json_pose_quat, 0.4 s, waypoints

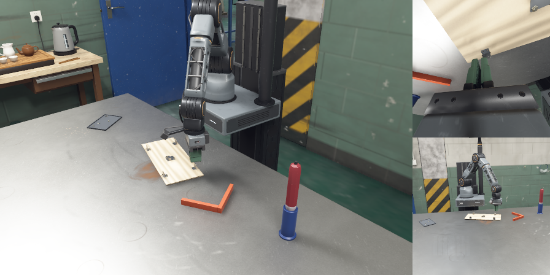R 380 294 822, -1 0 -100, -37 -93 0, 5. Base. Camera 964 1217 1477, -50 -73 -47, -82 57 -2
{"arm": {"position": [0.380, 0.294, 0.822], "rotation": [0.001, -0.982, 0.190, 0.003], "gripper": 0.005}, "base": [0.000, 0.000, 0.000]}

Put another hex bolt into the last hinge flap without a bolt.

{"arm": {"position": [0.381, 0.277, 0.822], "rotation": [0.001, -0.984, 0.177, 0.004]}}
